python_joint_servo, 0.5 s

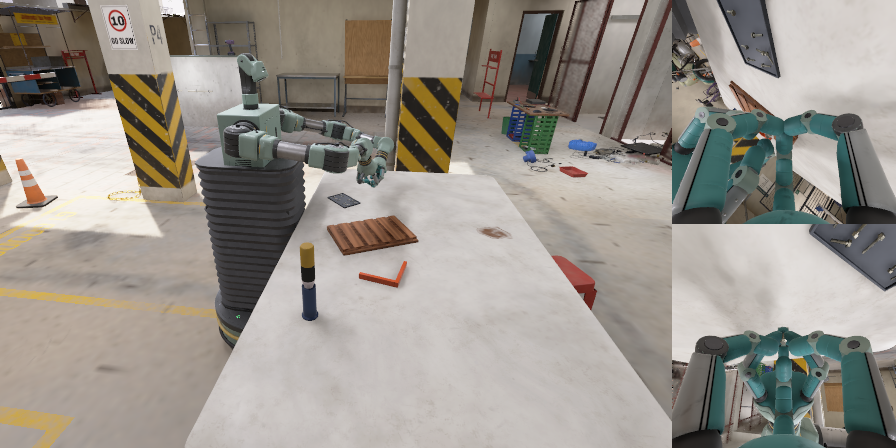R joints 84 8 -95 88 -118 58 116, 525 160 100, 17 54 -82, -69 66 29, 14, tips 0 -15 133, 13 7 133, -13 7 133. L joints 70 41 -78 68 -83 94 62, 529 168 73, -23 -71 -66, 21 63 -75, 0, tips 0 8 132, 7 -4 131, -7 -4 131. Torso joints 307. Base. Camera 585 -1430 702, -13 88 -47, 99 14 0
right.servo_j([1.460, 0.134, -1.651, 1.530, -2.060, 1.016, 2.017])
right.gripper.move(0.014)
right.move_thumb(0.000, -0.015, 0.133)
right.move_index(0.013, 0.007, 0.133)
right.move_middle(-0.013, 0.007, 0.133)
left.servo_j([1.215, 0.709, -1.360, 1.188, -1.452, 1.648, 1.079])
left.gripper.move(0.000)
left.move_thumb(0.000, 0.008, 0.132)
left.move_index(0.007, -0.004, 0.131)
left.move_middle(-0.007, -0.004, 0.131)
torso.move(0.307)
base.move(0.000, 0.000, 0.000)

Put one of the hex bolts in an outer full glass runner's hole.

right.servo_j([1.430, 0.110, -1.658, 1.488, -2.071, 0.996, 2.007])
right.move_index(0.013, 0.008, 0.133)
left.servo_j([1.215, 0.710, -1.360, 1.189, -1.452, 1.647, 1.080])
left.move_thumb(0.000, 0.006, 0.130)
left.move_index(0.004, -0.003, 0.129)
left.move_middle(-0.004, -0.002, 0.130)
